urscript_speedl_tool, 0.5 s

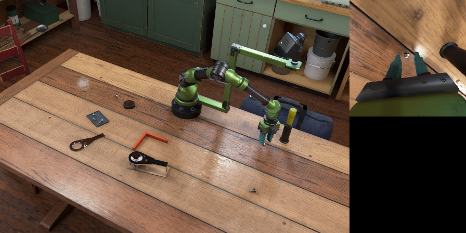R 503 1315 1375, 0 100 0, 93 0 38, 36. Camera 1348, 2 65 76, 100 -3 0

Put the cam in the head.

speedl(in_tool([0.002, -0.003, 0.043, 0.00, 0.00, -0.04]), a=5)
rq_move(159)
